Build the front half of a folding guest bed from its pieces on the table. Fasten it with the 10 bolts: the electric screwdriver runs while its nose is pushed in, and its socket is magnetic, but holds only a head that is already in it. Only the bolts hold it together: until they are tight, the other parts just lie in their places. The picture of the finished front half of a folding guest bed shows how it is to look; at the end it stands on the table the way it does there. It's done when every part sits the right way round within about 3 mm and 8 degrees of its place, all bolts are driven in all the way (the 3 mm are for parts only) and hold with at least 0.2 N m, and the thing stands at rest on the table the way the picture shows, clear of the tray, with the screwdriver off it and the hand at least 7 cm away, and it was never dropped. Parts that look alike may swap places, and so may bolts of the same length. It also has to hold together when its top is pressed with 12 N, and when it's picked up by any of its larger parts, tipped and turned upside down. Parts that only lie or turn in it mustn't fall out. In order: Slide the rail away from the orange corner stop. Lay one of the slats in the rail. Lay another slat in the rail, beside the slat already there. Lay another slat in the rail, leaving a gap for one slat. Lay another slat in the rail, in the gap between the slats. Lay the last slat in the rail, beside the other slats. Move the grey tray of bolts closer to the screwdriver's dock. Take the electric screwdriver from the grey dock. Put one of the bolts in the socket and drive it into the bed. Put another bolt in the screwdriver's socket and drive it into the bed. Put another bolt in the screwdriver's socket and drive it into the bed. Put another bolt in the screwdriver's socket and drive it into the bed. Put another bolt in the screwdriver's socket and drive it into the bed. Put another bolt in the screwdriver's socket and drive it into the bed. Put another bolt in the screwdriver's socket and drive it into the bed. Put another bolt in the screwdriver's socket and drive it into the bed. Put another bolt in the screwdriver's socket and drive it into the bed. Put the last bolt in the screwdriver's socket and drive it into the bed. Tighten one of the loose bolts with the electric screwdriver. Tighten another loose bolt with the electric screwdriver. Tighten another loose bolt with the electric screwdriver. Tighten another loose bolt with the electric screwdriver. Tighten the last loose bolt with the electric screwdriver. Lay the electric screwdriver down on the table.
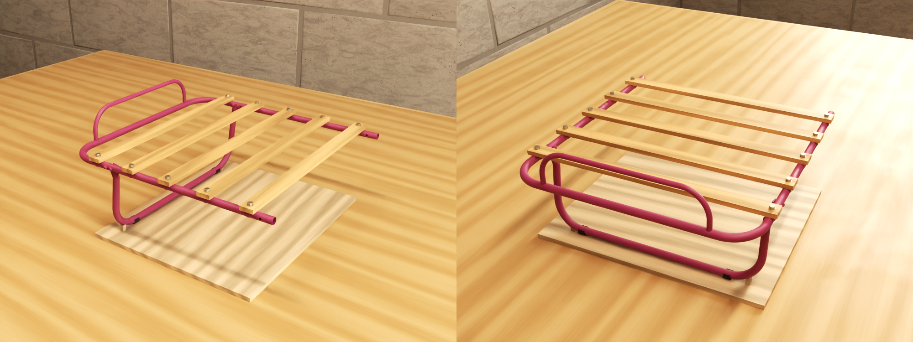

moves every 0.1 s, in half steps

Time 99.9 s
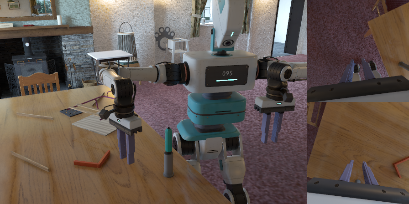C520 R471633455500600500435500576036e448571527 L603626473500600500401500485030e668566510

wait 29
R497500501
R484504509502506501500
R468508519502512504500
R446514533503518507500
R426520544504524508500
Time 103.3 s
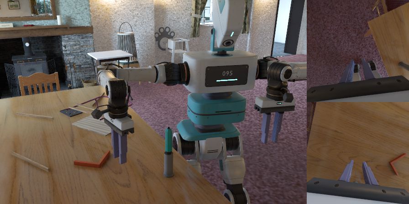C520 R462635461496600502444496583036e445573531 L603626473500600500401500485030e669566510

R417522548505528511500
R413520550505530511500
R412520551504530512500
R411522553504530512503
R411524553504530512500
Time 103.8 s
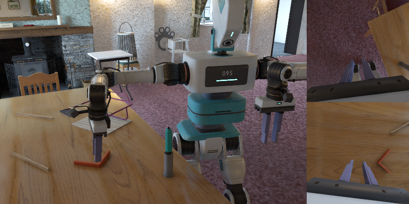C520 R437641475488599508471489595036e441581544 L603626473500600500401500485030e669566510

R411524553503532514500
R411522553502530516495
R411522553502530516500
R409522552500530514500e499522530
R410522550500528514500
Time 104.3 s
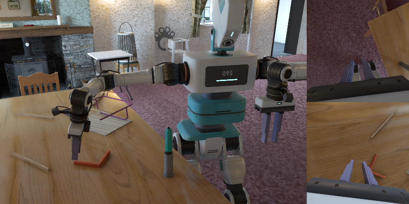C520 R412647490478597514501486599034e439586554 L603626473500600500401500485030e669566510

R413524550500528514500
R411524549499530516500
R410522550499530516500
R410520550498528518503e501510513
R410522550498528518500
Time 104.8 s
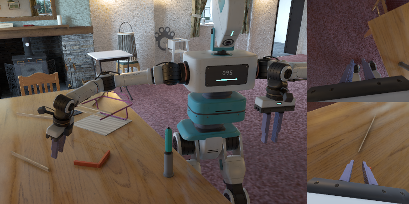C520 R387654504470593520531489595034e439589559 L603626473500600500401500485030e669566510

R410524550496528517500
R410524550495528518500
R416524549495526518495e501504496
R430530542497520515500
R448536530497514512500
